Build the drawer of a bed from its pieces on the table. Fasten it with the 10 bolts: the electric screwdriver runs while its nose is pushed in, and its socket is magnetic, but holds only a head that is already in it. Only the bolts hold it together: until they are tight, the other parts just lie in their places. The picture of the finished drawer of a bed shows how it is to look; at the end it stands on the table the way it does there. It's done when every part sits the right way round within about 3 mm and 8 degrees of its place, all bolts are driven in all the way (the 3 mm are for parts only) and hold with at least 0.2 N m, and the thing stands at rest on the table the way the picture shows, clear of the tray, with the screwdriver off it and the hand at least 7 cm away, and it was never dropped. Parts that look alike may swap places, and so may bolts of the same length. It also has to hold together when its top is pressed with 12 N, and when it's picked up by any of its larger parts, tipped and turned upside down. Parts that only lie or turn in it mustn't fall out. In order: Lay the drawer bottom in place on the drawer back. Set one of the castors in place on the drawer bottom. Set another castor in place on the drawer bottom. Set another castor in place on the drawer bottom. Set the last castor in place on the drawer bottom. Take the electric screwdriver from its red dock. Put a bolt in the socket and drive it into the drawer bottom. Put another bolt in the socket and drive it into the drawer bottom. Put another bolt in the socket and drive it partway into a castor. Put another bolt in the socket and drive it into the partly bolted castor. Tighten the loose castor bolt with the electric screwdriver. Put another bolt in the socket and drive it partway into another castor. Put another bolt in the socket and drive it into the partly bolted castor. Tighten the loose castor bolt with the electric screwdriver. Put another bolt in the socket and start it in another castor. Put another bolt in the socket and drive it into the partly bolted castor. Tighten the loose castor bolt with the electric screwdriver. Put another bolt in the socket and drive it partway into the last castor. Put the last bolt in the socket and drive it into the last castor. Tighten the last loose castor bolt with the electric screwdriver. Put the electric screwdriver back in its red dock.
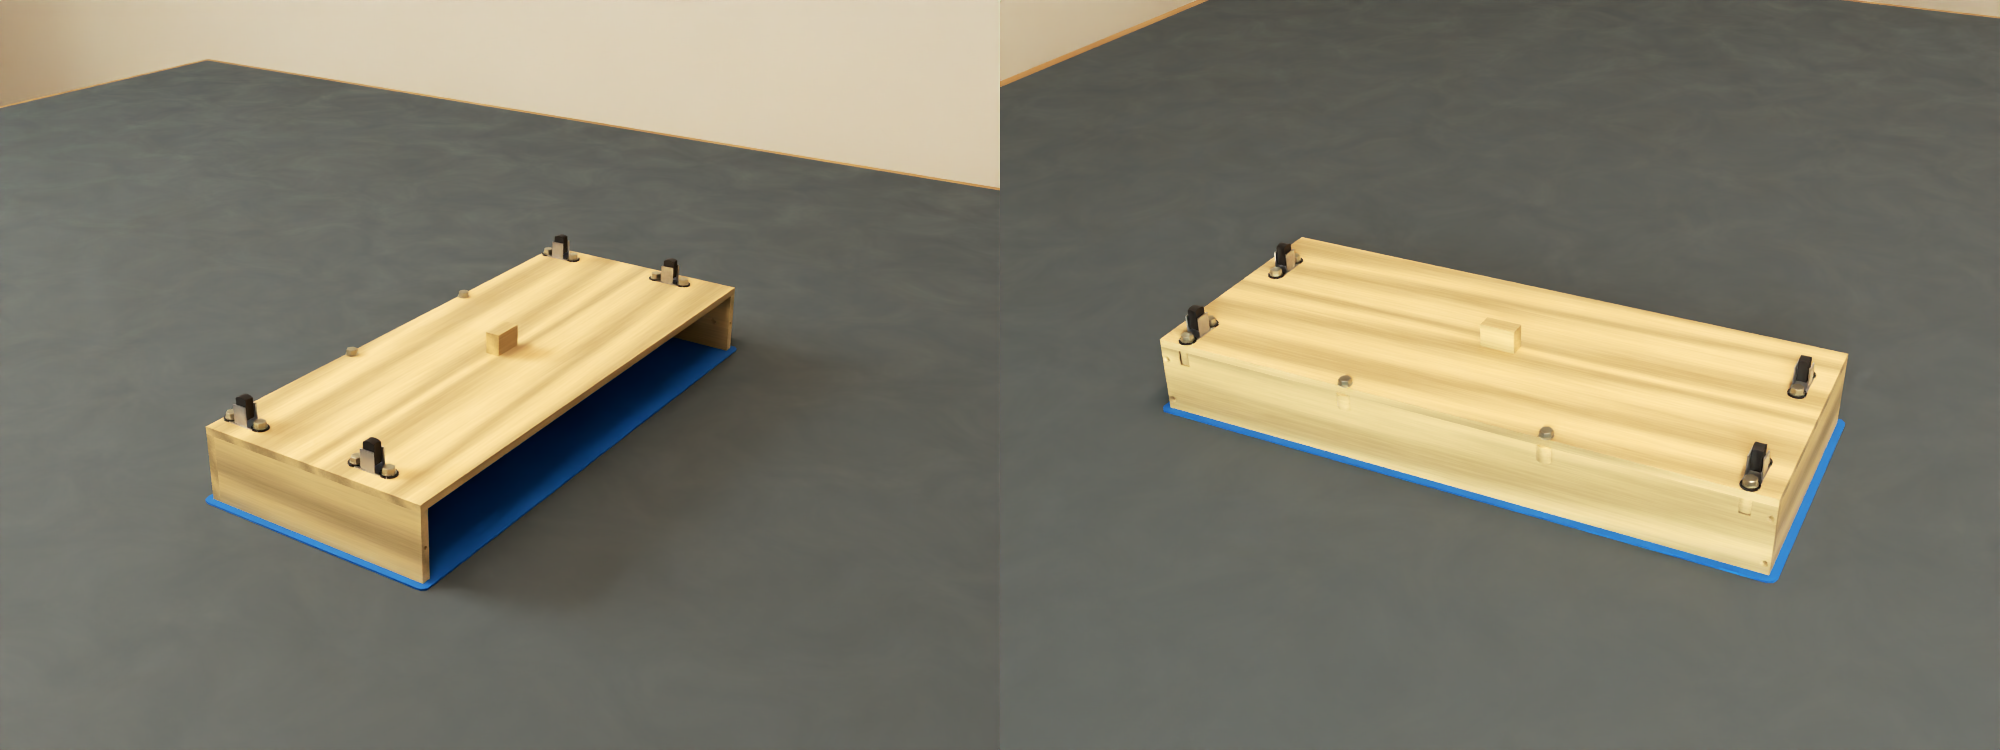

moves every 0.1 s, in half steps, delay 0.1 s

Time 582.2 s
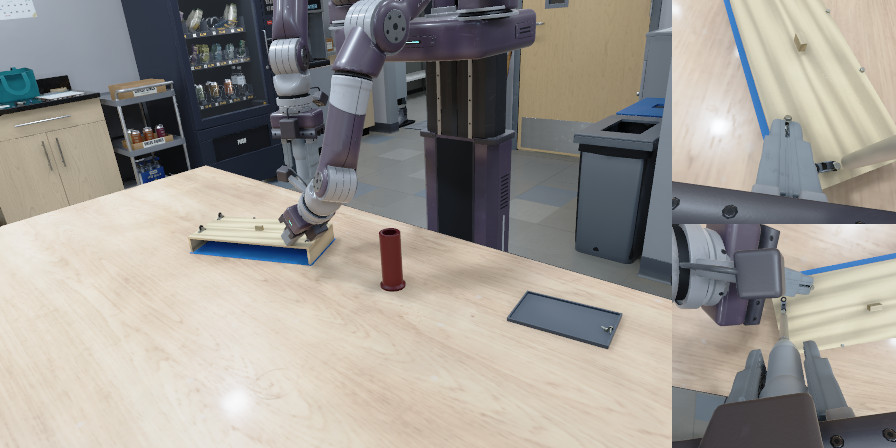C522 R476576501499600499408500538035e488457534 L464608496451567556574499567002e517508483

hold
hold
hold
hold
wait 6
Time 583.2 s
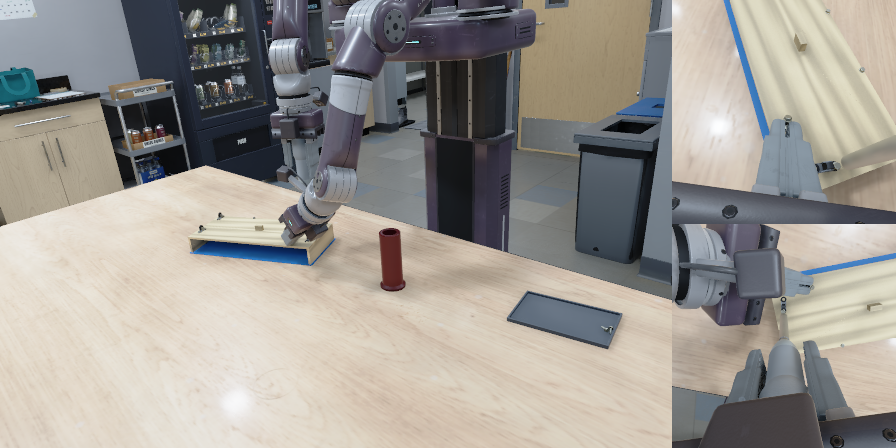C522 R476576501499600499408500538035e488457534 L464608496451567556574499567002e517508483

hold
hold
hold
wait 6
R496492503497502496500
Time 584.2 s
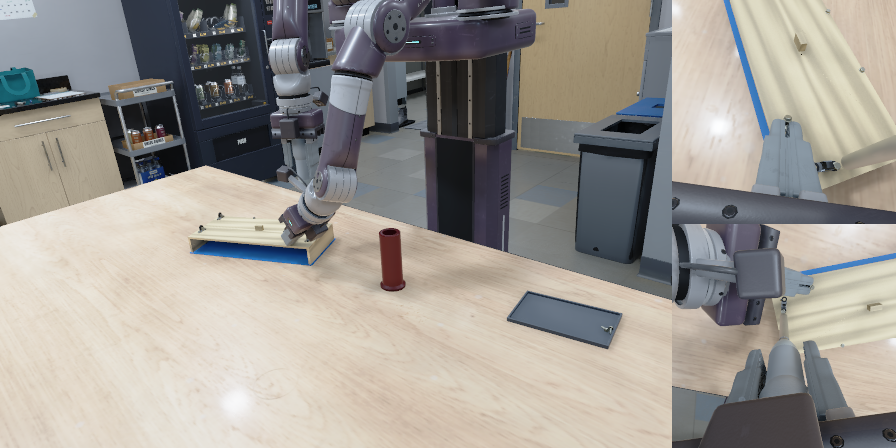C522 R476576501499600499408500538035e488457534 L464608496451567556574499567002e517508483

R491486505494506493500
R487478509493510488500
R483470512491512482500 L501500503
R479466517486516478500 L501498503
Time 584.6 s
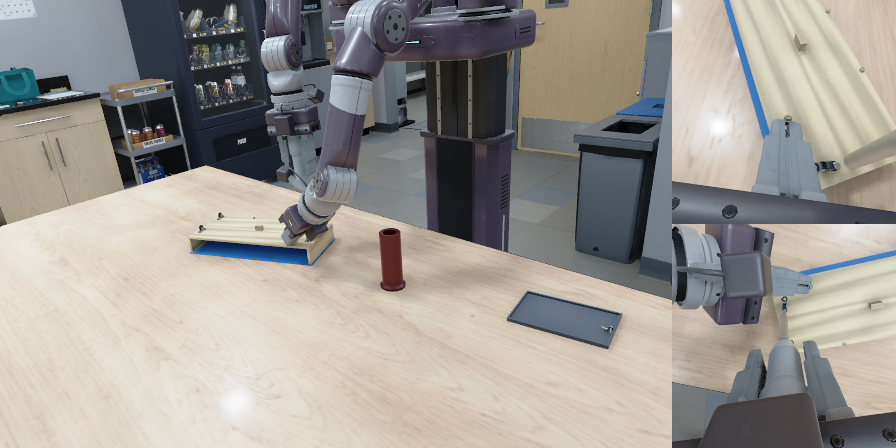C522 R474574502505600496410506542035e485455536 L464608496451567556574499567002e517508483

R475464519483520474500 L501494503
R475464521481520474500 L503482504
R477466525483518474500 L508472502
R479468526482520476500 L525460494498500499500
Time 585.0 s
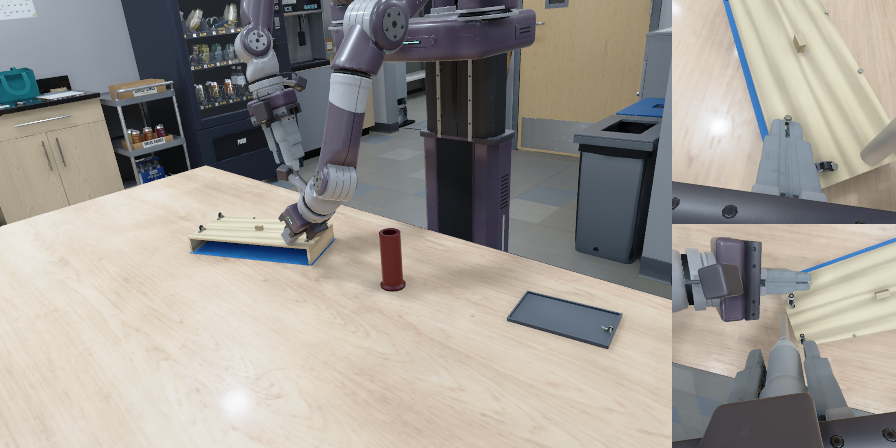C522 R469567505521596482419528552035e477451546 L464607496451567556574499567002e517506483

R482470525481520475500 L544454487497500496500
R484472524481518475500 L562456481494502493500
R485476522482518476500 L575460476491502491500
R492486516483516479500 L571468480489502490500
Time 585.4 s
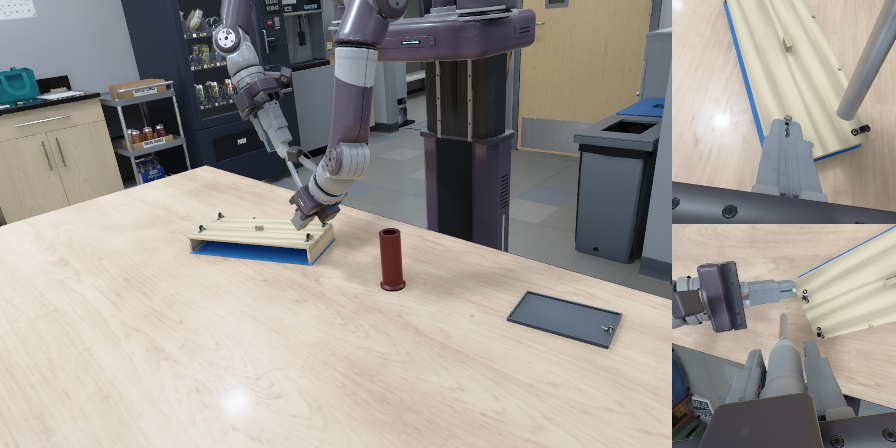C522 R465560510535587464435550557035e469450556 L473598493452570553574500567002e519493478

R498498510486512482500 L557476487491502491500
R504508502492508489500 L531484499494502493500
R509518495496506494500 L507490512
R509518491 L495494515499500497500
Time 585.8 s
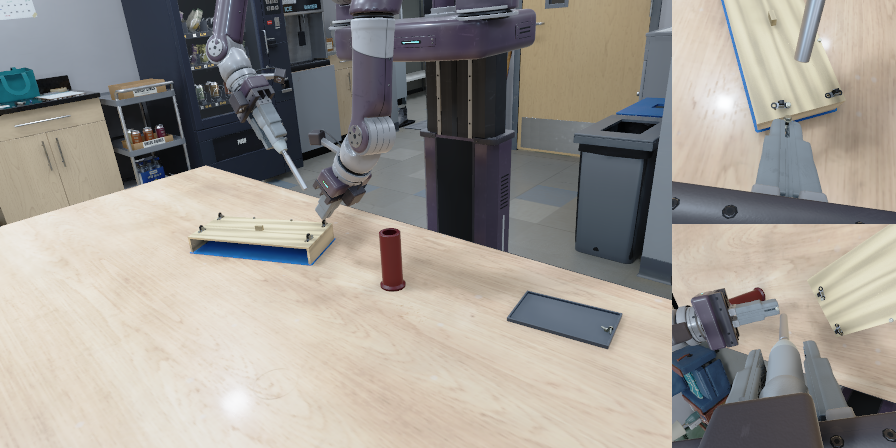C522 R464560512541577452448563557035e465454561 L484592490456576549574500567002e523482475

R508514493498500499500 L491496514498500499500
hold
R504500502 L500498504
hold
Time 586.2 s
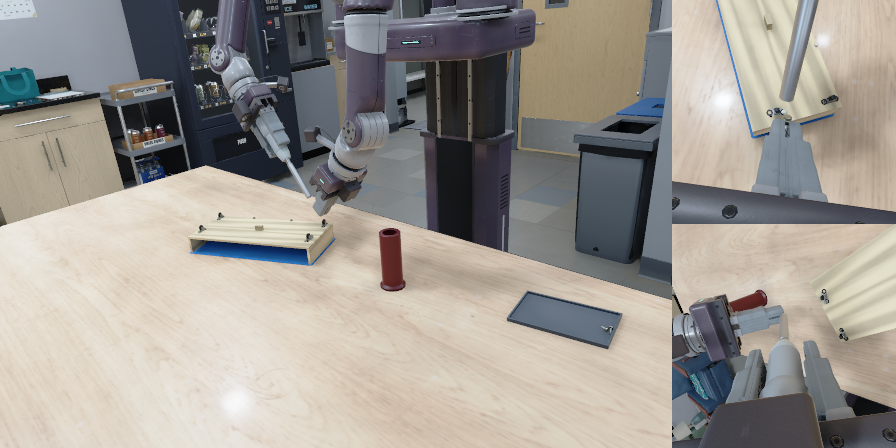C522 R465563510542576451449565557035e464457559 L483592493457577548574500567002e521481477

hold
hold
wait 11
R504498502
R506500501
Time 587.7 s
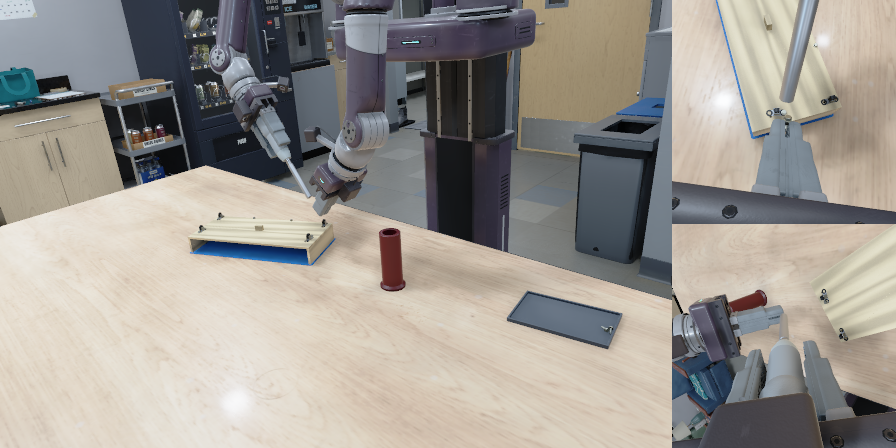C522 R465563510542576451449565557035e464457559 L483592493457577548574500567002e521481477

R509502500
R509502500
R509502500
R509502500
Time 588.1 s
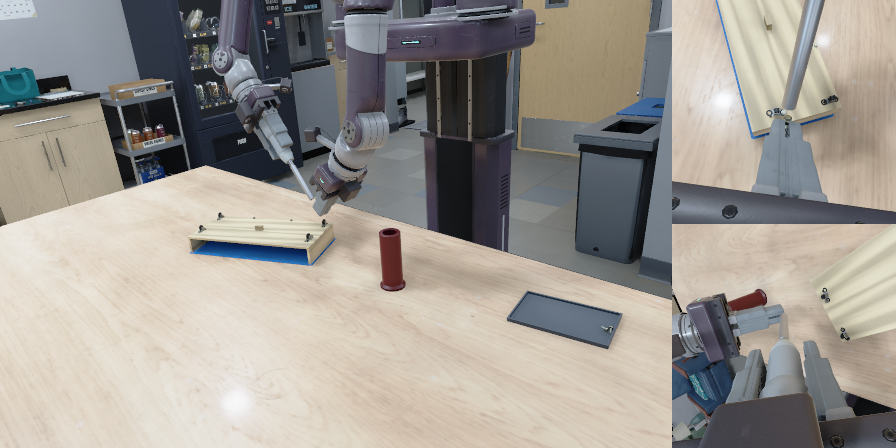C522 R466564510542576451449565557035e465458559 L483592493457577548574500567002e521481477

R507502499
R504502500
R504500500
R504500500
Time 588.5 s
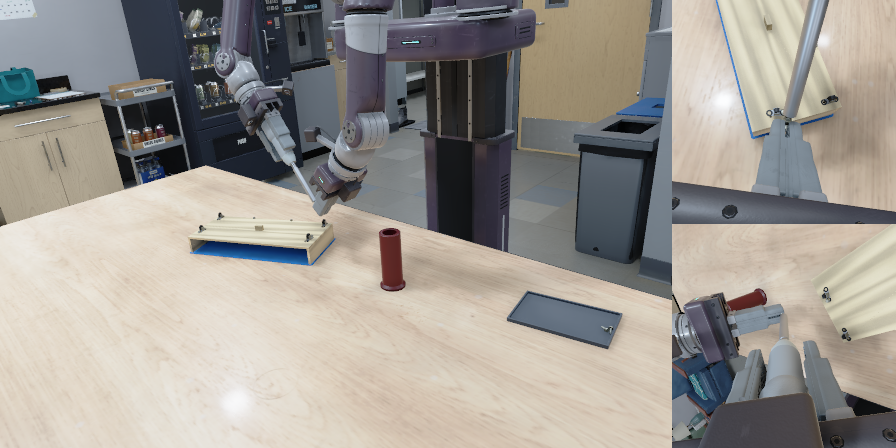C522 R467566510542576451449565557035e465459558 L483592493457577548574500567002e521481477

R504500500
R501496503
R501496503
hold
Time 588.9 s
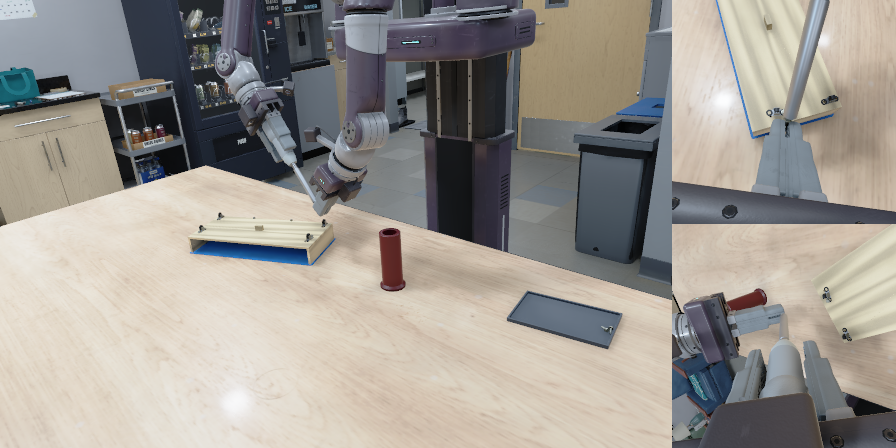C522 R468566510542576451449565557035e466459558 L483592493457577548574500567002e521481477

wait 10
R500496500
R501496498505510494500
R503498499519534478500
R502500501530556465500
